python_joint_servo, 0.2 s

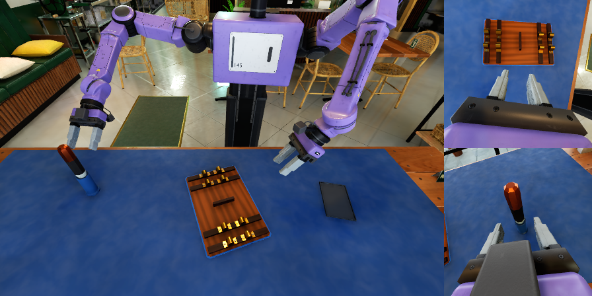R joints 39 104 115 104 84 8 -172, 523 -556 172, 83 0 -56, 0 -100 0, 66. L joints 135 11 13 101 43 -35 85, 540 99 169, 15 -56 -82, -97 -26 0, 40. Torso joints 743. Base. Camera 989 -58 634, -74 -5 -68, -9 100 2
right.servo_j([0.682, 1.813, 1.999, 1.814, 1.470, 0.146, -3.010])
right.gripper.move(0.066)
left.servo_j([2.364, 0.195, 0.229, 1.764, 0.757, -0.615, 1.487])
left.gripper.move(0.040)
torso.move(0.743)
base.move(0.000, 0.000, 0.000)

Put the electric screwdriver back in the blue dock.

finish()
